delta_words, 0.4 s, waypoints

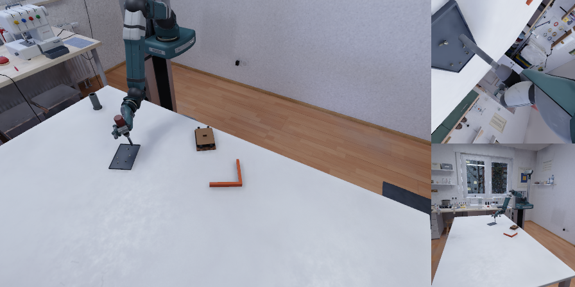R -418 637 675, -72 14 -68, 69 1 -72, 0, tips 35 64 103, 20 39 66, 6 39 65. Base. Camera 780, 1 71 70, 100 -2 0

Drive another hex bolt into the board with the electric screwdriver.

R left 5 up 3 away 19 tipnear 8 cw 1 tipleft 1t499501499i501509491m501509494 B500500500
